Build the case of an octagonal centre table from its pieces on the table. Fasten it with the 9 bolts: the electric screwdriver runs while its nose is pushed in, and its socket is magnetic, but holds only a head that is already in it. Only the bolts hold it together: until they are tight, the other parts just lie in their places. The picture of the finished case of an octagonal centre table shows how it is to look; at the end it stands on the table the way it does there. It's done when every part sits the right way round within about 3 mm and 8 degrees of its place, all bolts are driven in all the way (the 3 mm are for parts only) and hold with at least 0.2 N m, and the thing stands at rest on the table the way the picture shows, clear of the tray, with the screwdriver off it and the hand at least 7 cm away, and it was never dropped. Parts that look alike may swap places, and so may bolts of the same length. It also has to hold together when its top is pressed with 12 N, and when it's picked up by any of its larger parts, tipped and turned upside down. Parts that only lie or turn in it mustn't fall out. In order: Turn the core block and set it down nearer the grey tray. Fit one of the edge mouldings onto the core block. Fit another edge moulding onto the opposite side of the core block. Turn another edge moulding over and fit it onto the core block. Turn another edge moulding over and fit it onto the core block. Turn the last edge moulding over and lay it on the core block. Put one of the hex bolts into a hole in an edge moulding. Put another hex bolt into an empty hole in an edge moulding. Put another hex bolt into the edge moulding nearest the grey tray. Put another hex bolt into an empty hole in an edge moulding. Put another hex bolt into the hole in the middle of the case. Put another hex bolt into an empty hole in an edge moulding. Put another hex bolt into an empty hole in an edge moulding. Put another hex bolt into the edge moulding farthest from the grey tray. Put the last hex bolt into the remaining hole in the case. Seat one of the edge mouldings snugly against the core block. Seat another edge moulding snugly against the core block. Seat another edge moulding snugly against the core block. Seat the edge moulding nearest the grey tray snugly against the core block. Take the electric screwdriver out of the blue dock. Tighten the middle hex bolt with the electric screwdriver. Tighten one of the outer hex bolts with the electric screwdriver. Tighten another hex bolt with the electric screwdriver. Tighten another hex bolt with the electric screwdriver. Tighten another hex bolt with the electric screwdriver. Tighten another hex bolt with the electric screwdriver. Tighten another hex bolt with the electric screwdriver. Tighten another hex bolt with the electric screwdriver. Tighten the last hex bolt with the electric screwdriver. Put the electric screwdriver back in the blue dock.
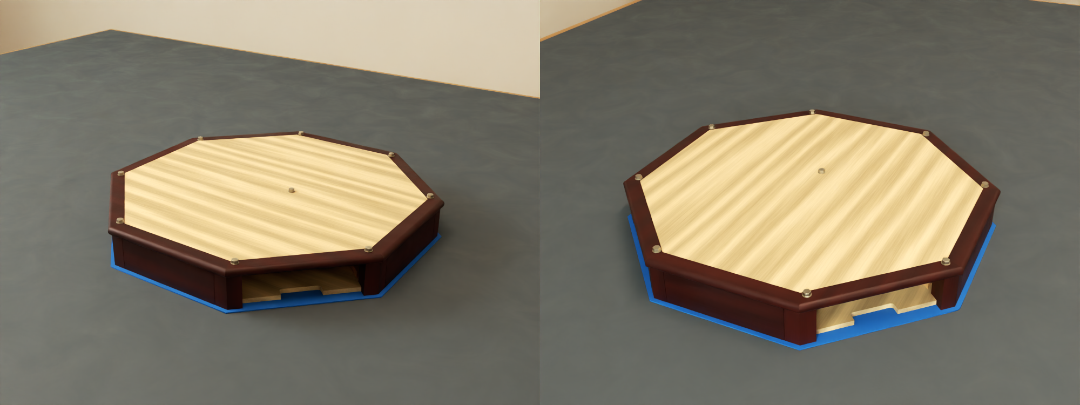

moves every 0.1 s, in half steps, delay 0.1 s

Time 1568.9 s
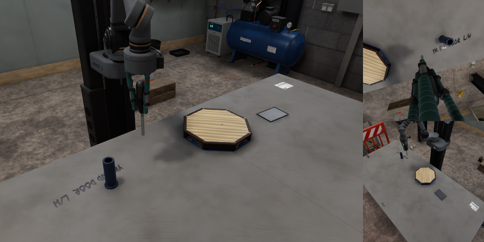C531 R469614454498600505460504409035e453510499

R434500421
R434500423
R436498424
R441496430
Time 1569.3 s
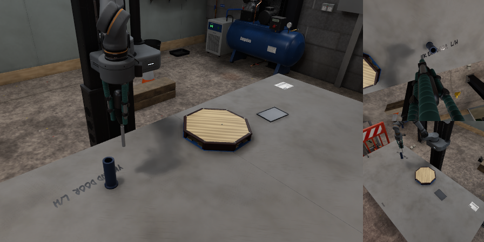C531 R455614437498600506460504409035e446515487

R456498447
R471498466
R489498485
hold
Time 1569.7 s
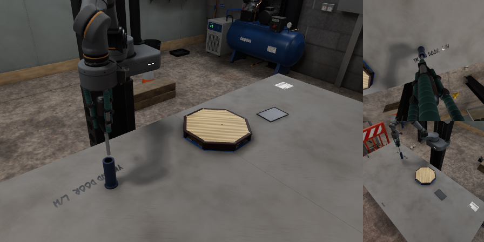C531 R446614426498600505460504409035e441520478

hold
hold
hold
hold
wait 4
